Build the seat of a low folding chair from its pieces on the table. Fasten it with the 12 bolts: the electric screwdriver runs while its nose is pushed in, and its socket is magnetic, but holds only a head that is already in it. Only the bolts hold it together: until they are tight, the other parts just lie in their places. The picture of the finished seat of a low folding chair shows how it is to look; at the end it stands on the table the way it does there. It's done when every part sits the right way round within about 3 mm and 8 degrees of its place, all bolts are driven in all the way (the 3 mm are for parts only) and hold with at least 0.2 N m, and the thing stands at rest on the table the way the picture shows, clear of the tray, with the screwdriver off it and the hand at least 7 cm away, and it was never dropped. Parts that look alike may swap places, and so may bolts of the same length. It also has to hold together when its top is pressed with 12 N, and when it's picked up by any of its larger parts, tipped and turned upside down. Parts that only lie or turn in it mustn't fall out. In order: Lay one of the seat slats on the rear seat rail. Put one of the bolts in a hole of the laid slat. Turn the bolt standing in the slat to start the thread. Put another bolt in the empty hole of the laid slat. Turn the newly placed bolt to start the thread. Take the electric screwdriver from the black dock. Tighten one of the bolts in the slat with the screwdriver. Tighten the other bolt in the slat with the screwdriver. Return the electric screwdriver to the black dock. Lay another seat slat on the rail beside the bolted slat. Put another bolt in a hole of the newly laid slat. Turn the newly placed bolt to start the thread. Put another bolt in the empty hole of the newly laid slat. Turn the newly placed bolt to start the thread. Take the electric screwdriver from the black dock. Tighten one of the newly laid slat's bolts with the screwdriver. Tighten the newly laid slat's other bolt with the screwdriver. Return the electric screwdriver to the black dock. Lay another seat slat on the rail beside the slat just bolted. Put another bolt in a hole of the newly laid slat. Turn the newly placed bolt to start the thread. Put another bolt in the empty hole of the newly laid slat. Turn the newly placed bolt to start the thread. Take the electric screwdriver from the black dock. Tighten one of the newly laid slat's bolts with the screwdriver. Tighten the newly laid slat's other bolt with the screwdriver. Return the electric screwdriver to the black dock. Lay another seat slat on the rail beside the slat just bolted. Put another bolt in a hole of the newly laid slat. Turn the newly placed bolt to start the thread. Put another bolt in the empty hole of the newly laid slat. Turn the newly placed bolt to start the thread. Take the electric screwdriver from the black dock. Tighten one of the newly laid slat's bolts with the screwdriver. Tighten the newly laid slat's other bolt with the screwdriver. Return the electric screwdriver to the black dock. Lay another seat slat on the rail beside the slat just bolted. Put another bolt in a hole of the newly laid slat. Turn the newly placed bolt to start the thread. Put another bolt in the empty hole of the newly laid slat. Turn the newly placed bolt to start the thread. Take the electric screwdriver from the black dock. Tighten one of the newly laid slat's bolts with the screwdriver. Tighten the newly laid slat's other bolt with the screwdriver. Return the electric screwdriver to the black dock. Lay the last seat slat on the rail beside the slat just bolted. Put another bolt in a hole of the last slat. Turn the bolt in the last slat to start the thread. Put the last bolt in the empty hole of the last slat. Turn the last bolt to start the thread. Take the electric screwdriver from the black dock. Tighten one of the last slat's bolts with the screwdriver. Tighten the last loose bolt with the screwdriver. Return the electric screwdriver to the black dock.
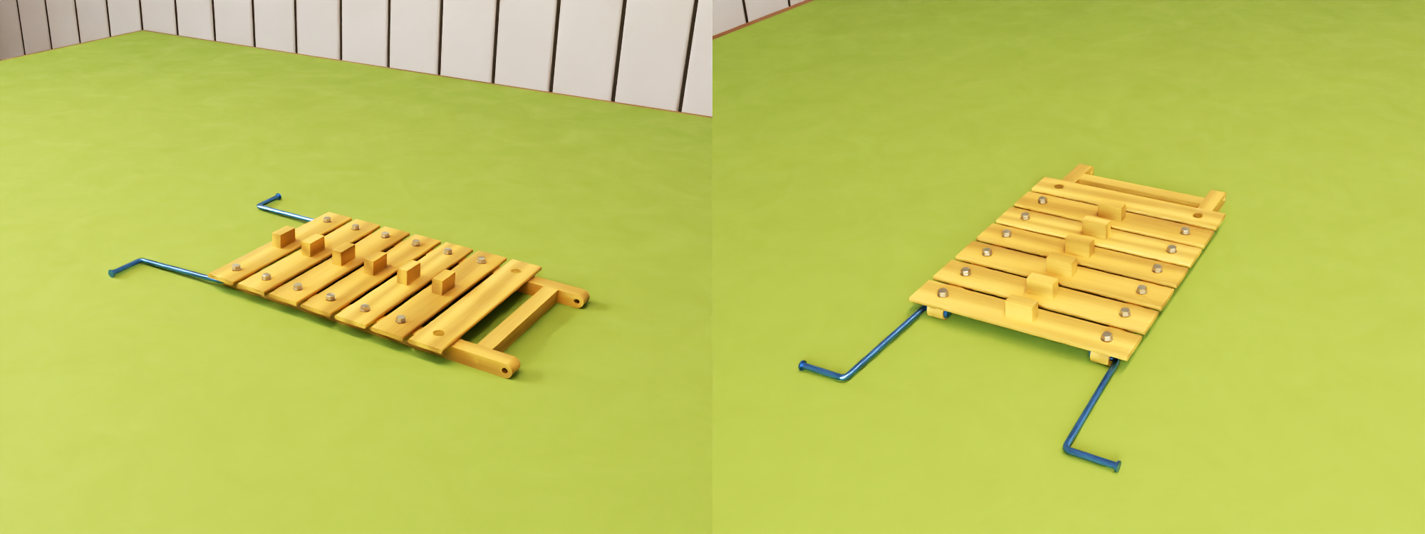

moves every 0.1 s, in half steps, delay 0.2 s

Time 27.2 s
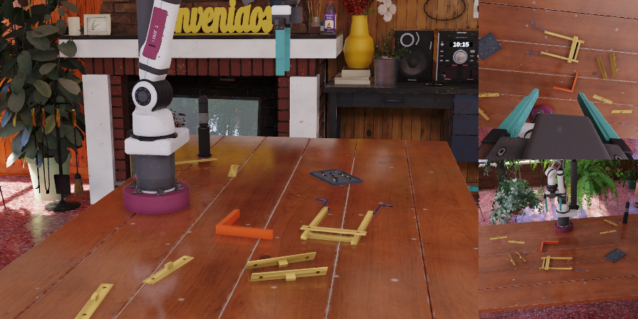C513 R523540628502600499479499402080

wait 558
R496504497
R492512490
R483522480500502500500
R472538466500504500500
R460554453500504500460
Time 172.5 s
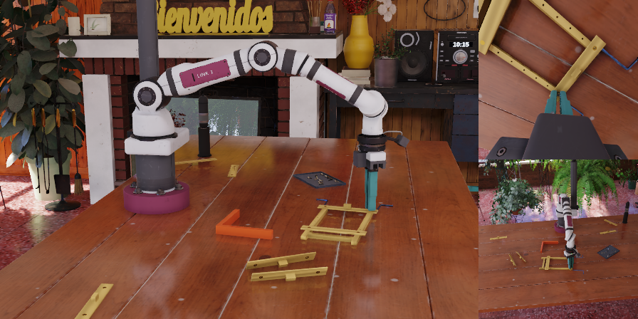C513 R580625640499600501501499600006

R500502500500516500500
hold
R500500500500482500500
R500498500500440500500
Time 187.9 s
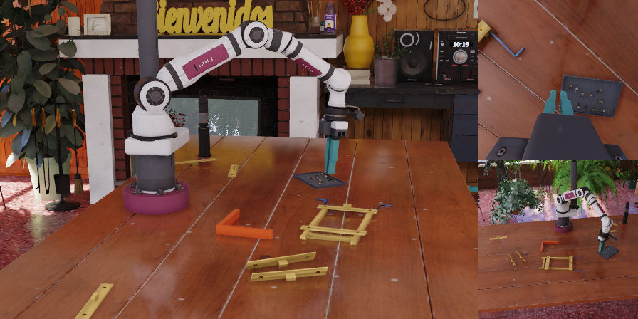C513 R561619709488599493456501590008

R485518564502484502500
R491516545502490502500
R493516527502494500500
R498514510
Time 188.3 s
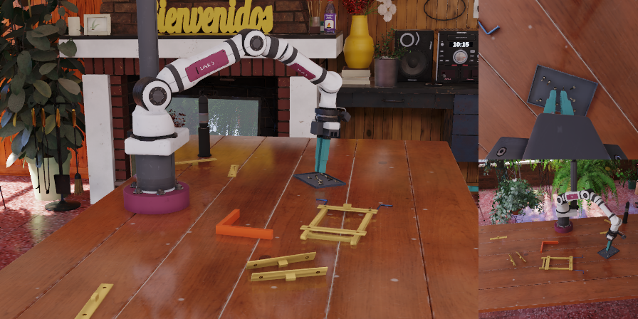C513 R558623724487599491444500583008

R502510502
R502506498
R500504498
hold
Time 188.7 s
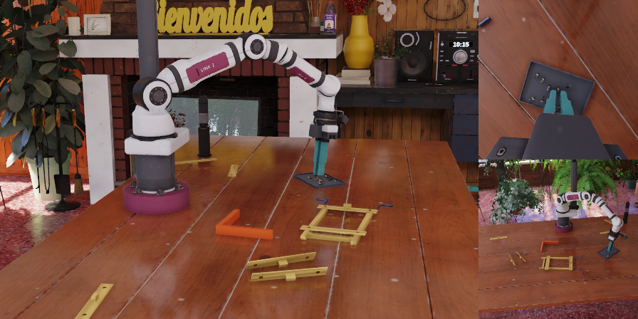C513 R557625725487599491443500582008

hold
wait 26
R500502502500496500500
R500504502500494500500
R500506500
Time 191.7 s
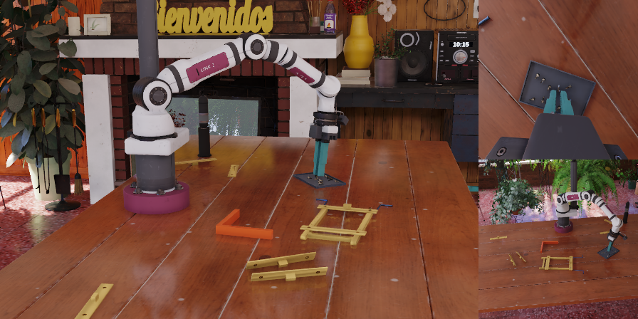C513 R557625725487599491442500581008

R500510500500496500500
R498510500
R498508500
R500506500
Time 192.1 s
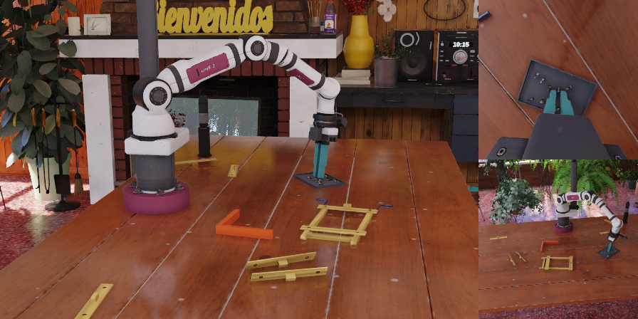C513 R557627725487599491440500580008

R500506500
hold
R500502500500500500497
hold
hold
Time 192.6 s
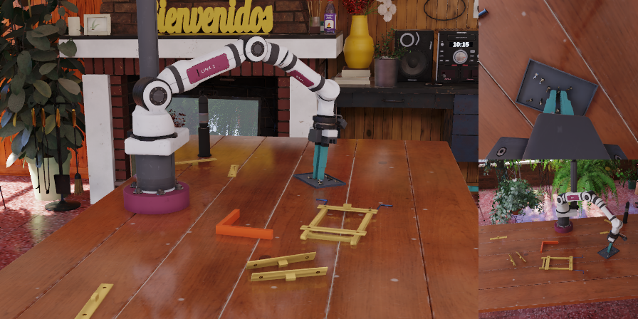C513 R557628725487599491440500580008

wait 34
R500500500
R500496500
R500492500
R500486500
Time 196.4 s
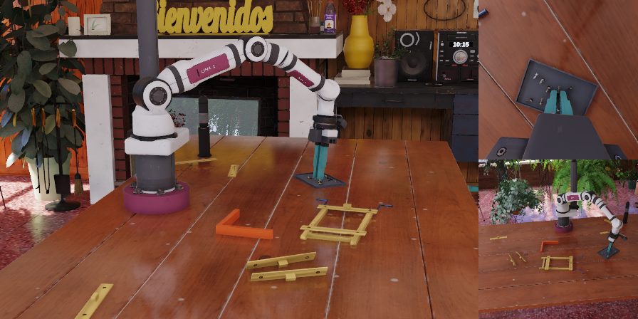C513 R557628725487599491440500580006

R499482494500492502500
R500480482497484504500
R498480467495468507500
R497480453491452513500
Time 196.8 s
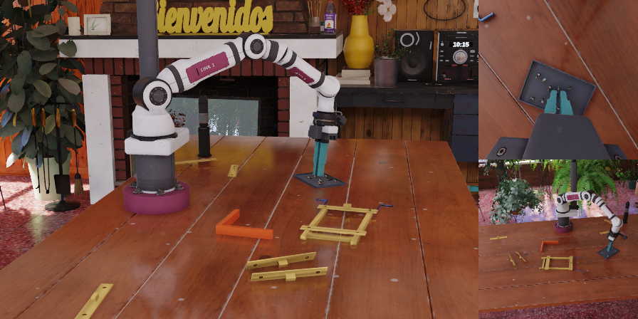C513 R557625724487599490436499577006

R495484444488436518500
R494488438486424522500
R496490438487418526500
R495490442488418530500
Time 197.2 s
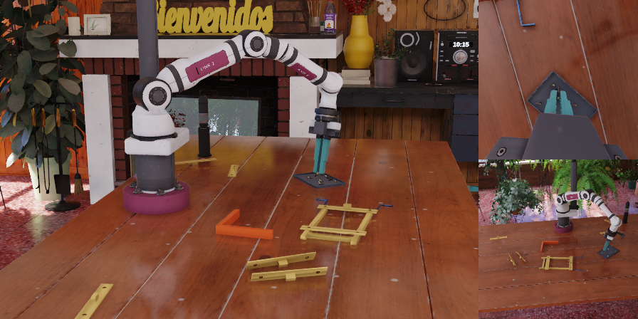C513 R555621712484596476409495541006

R493492444488420532500
R492492445487422536500
R494492446488422540500
R496492448488424542500
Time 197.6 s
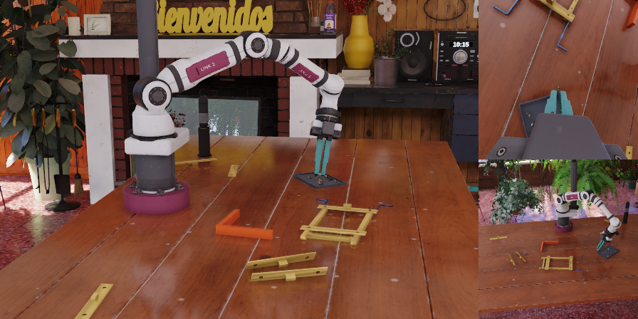C513 R553619700482589458405473484006

R498490451489424547500
R499490451490428549500
R498492449490430551500
R496494450489432555500
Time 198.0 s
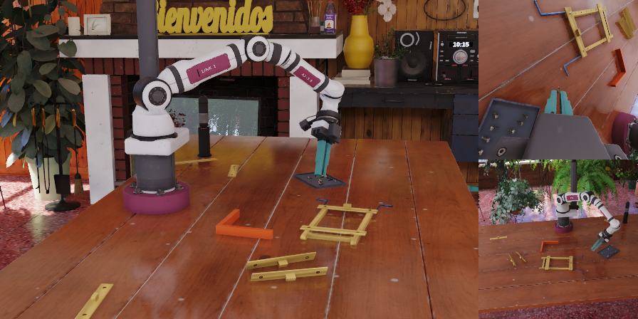C513 R553617690482581444434448446006

R495494452489434557500
R495494452488436559500
R497496453490438561500
R497498453490442563500
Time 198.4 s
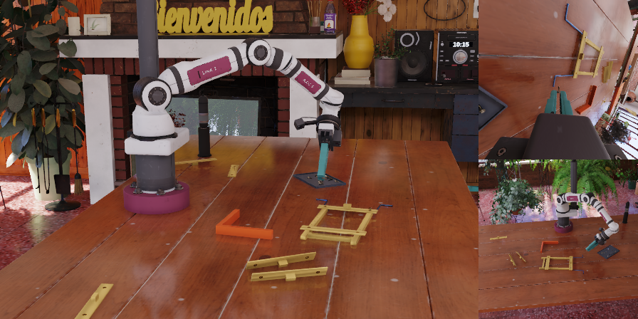C513 R552615679483570430492428431006

R497498453489444567500
R497500453488446569500
R498500449488448569500
R499500445488450571500
